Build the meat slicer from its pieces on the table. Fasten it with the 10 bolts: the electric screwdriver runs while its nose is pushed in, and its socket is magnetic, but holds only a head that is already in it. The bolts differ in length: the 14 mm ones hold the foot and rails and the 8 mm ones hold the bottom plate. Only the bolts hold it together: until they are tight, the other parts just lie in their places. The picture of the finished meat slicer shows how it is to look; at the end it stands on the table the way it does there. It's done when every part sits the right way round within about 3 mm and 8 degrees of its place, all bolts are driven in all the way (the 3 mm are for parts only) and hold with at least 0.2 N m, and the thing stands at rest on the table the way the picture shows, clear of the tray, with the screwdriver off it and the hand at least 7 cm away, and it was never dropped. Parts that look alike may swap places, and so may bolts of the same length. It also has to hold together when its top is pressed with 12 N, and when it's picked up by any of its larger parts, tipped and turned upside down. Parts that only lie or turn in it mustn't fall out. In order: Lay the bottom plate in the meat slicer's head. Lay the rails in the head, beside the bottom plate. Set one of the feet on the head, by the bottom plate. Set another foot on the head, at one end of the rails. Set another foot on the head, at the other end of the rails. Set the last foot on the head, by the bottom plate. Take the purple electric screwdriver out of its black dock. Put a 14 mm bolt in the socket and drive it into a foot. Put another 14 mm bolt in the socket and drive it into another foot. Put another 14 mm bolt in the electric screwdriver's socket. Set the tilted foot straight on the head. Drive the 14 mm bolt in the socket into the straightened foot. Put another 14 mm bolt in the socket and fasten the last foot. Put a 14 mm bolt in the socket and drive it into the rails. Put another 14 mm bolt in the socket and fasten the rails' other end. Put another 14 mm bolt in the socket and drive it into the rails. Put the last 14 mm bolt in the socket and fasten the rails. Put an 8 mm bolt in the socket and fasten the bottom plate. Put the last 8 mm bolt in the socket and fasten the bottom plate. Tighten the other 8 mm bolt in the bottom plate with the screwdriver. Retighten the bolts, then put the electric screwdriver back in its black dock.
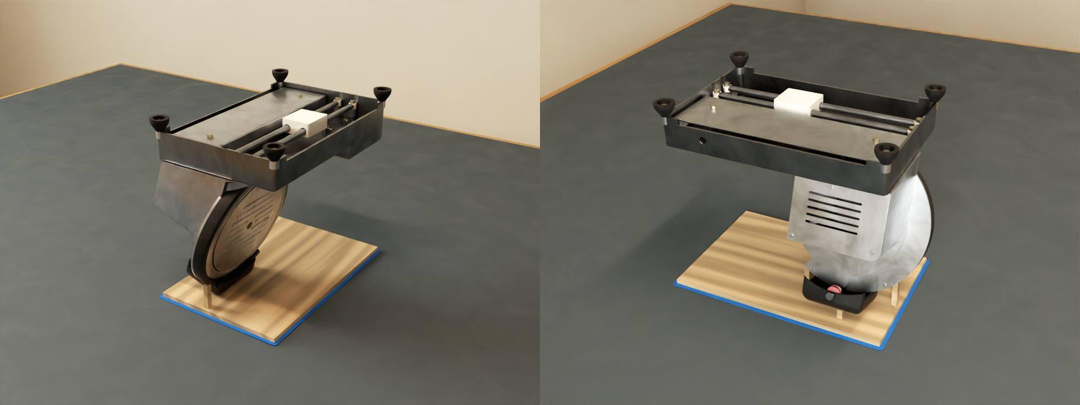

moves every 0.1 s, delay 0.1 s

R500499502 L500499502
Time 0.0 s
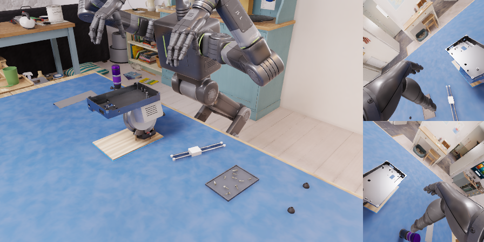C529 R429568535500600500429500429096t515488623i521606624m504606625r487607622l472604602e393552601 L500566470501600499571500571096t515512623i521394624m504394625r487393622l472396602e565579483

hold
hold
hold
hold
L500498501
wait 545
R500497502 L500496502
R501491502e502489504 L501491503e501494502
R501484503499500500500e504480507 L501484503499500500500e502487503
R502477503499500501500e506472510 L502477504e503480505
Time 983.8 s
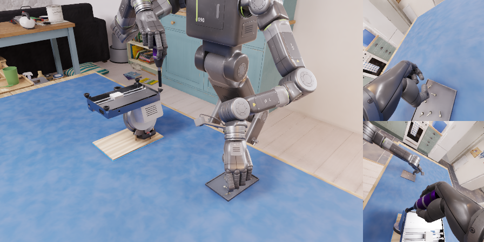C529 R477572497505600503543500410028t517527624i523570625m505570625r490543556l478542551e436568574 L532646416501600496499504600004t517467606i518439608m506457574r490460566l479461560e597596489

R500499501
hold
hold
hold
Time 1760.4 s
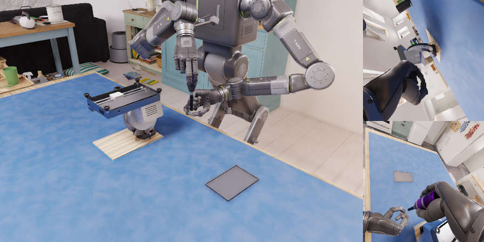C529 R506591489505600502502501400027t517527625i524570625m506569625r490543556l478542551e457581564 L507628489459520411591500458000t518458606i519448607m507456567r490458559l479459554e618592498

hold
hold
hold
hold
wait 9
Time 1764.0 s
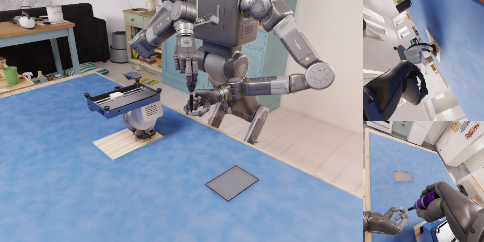C529 R506590489505600501502501400027t517527625i524570625m506569625r490543556l478542551e457581564 L507628490459520411591500458000t518459605i519448607m507457567r490458560l479459554e618592498

R479486500489494499500 L499500496504498498500t500507501i499493501m499500506r500501505l500500503
R466483500482490498500 L497502487507498497500t500505501r500502503
R456483498477486497500 L496504480510498495500m500499503r500500502l500500502
R448482495475485496500 L495503471513497494500t500501500l500501501
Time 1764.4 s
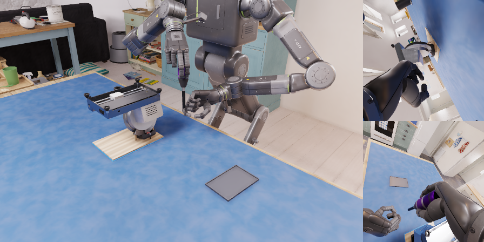C529 R496585488507598484512483402027t517527625i524569625m506569625r490543556l478542551e448580570 L507629486462528412592500460002t518466606i518440608m506457573r490460565l479459558e618591496

R445481492475486496500e471506545 L496500466516498493500l500501502
R448478488480489497500 L498494462519499492500l500501501
R453475484486491498500 L500487461521500490500e495452463
R462474482493494500500 L502480465522500490500
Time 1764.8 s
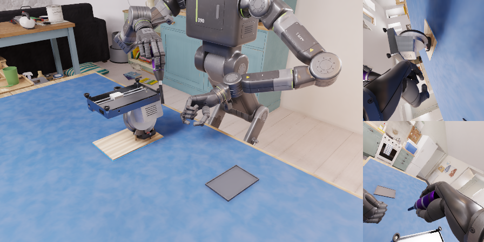C529 R476577483517589457527454415027t516527625i524569625m506569625r490543556l478542551e436583587 L506629473467550420593500462003t518467606i518440608m507457574r490460566l478461559e616583487

R469477483499498501500 L505476470521499491500
R476480485503500501500 L506474476520498492500
R477481487506501501500 L507470480520497493500
R476483489509503502500 L508465483521495493500
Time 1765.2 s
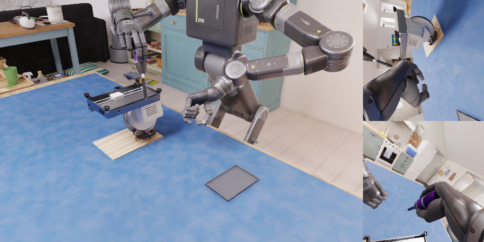C529 R464569475518589458531454417027t516527625i524569625m506569625r490543556l478542551e433575584 L508621461476574437593498463003t518467606i518440608m507457574r490460566l478461559e615564476

R476484489512504503500 L509461485523493493500
R474487490515505504500 L510454491524490493500
R471489492517506504500 L511446496525485494500
R467494496517506504500 L512442504525481496500
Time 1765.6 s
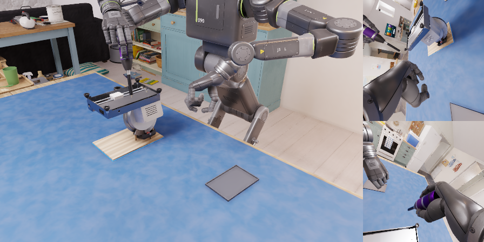C529 R454565471513596473528471408027t516527625i524569625m506569625r490543556l478542551e433562575 L512605456490591460597500474003t518467606i518440608m507457574r490460566l478461559e616553474

R465498500517506504500 L513442508523478497500
R467503503515506504500 L513446511520478498500
R471507505512505504500 L512453512517479500500
R478511505509503503500 L509465511513483500500
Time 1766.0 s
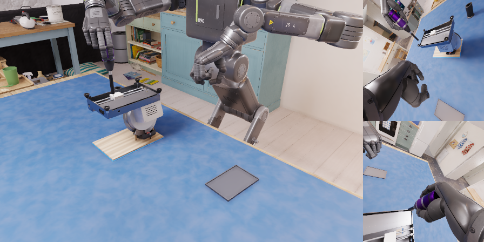C529 R440566471507600495521494402027t516527625i524569625m506569625r490543556l478542551e435549568 L518584460500599488600501503003t518467606i518440608m507457574r490460566l478461559e617547474

R485511504505502502500 L506475509509488500500
R493509502502501501500 L503486506505494500500
R497507502
R499503502
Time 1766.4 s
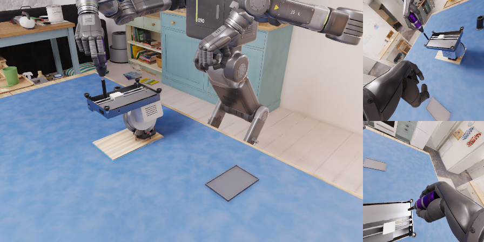C529 R435571472504600502519501402027t516527625i524569625m506569625r490543556l478542551e436547567 L520575463500600499598500518003t518467606i518440608m507457574r490460566l478461559e619544474

R500500502
hold
hold
hold
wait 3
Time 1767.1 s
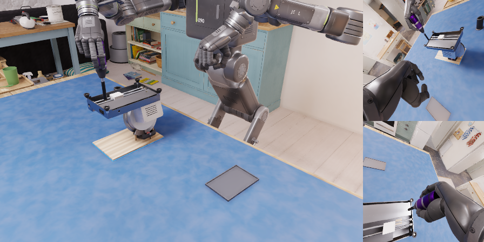C529 R435572472504600502519501402027t516527625i524569625m506569625r490543556l478542551e436548567 L520575463500600499598500518003t518467606i518440608m507457574r490460566l478461559e619544474

hold
hold
hold
hold
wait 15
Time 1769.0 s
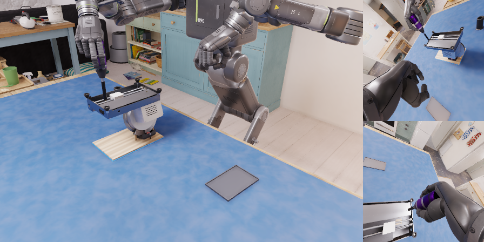C529 R435572472504600502519501402027t516527625i524569625m506569625r490543556l478542551e436548567 L520575463500600499598500517003t518467606i518440608m507457574r490460566l478461559e619544474

hold
hold
hold
hold
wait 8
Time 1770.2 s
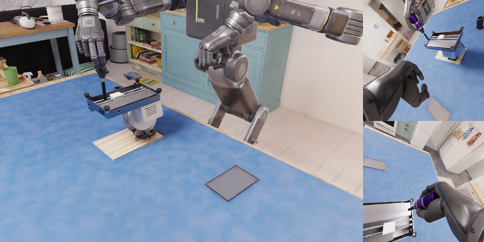C529 R435572472504600502519501402027t516527625i524569625m506569625r490543556l478542551e436548567 L520575463500600499598500517003t518467606i518440608m507457574r490460566l478461559e619544474

hold
hold
hold
hold
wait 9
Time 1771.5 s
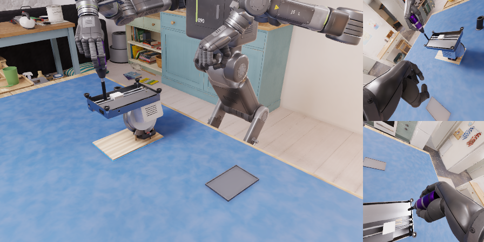C529 R435572472504600502519501402027t516527625i524569625m506569625r490543556l478542551e436548567 L520575463500600499598500517003t518467606i518440608m507457574r490460566l478461559e619544474

hold
hold
hold
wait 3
Rt502533486
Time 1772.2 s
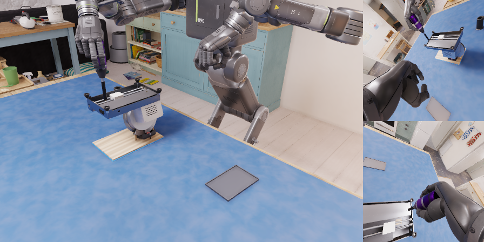C529 R435572472504600502519501402027t516527625i524569625m506569625r490543556l478542551e436548567 L520575463500600499598500517003t518467606i518440608m507457574r490460566l478461559e619544474

hold
hold
hold
hold
hold
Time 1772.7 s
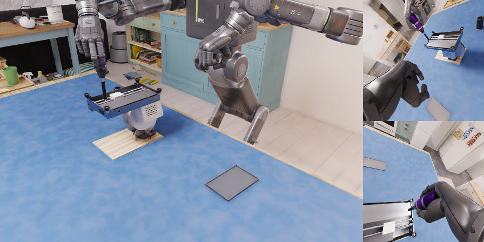C529 R435572472504600502519501402027t516527624i524569625m506569625r490543556l478542551e436548567 L520575463500600499598500517003t518467606i518440608m507457574r490460566l478461559e619544474

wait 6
Rt503533487
hold
hold
hold
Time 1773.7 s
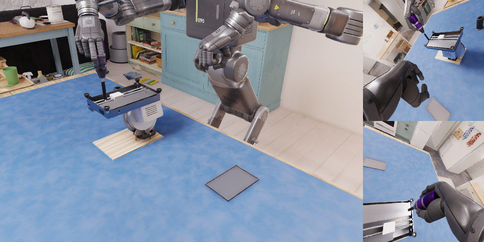C529 R435572472504600502519501402027t516527624i524569625m506569625r490543556l478542551e436548567 L520575463500600499598500517003t518467606i518440608m507457574r490460566l478461559e619544474

hold
hold
hold
hold
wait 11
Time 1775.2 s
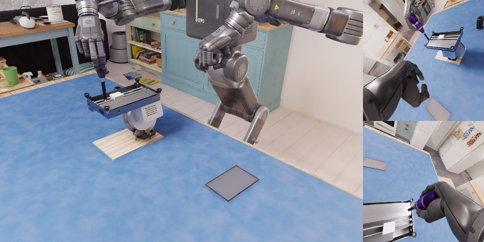C529 R435572472504600502519501402027t516527624i524569625m506569625r490543556l478542551e436548567 L520575463500600499598500517003t518467606i518440608m507457574r490460566l478461559e619544474

hold
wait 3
R501499502
R501503502500501499500
R501505503
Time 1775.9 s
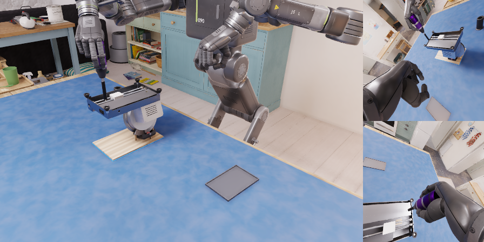C529 R435572472504600502519501402027t516527624i524569625m506569625r490543556l478542551e436548567 L520575463500600499598500517003t518467606i518440608m507457574r490460566l478461559e619544474

R500505503
R500504502
R500503502
R501502501
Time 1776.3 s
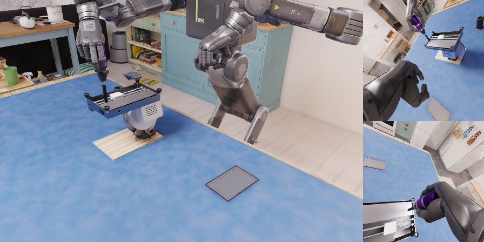C529 R435575472505600502518501402027t516527624i524569625m506569625r490543556l478542551e436550568 L520575463500600499598500517003t518467606i518440608m507457574r490460566l478461559e619544474

hold
hold
R500498502
R500499502
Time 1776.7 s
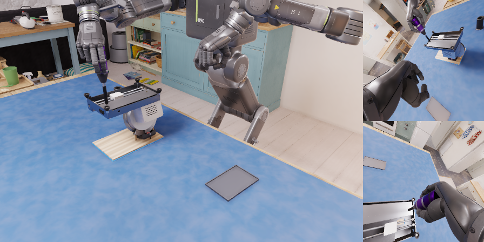C529 R435576472505600502518501402027t516527624i524569625m506569625r490543556l478542551e436551568 L520575463500600499598500517003t518467606i518440608m507457574r490460566l478461559e619544474

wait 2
R500498502
hold
R500499502
hold
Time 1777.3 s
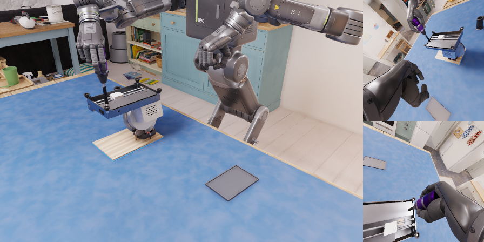C529 R435576472505600502518501402027t516527624i524569625m506569625r490543556l478542551e436551568 L520575463500600499598500517003t518467606i518440608m507457574r490460566l478461559e619544474

hold
hold
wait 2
Re512514491
hold
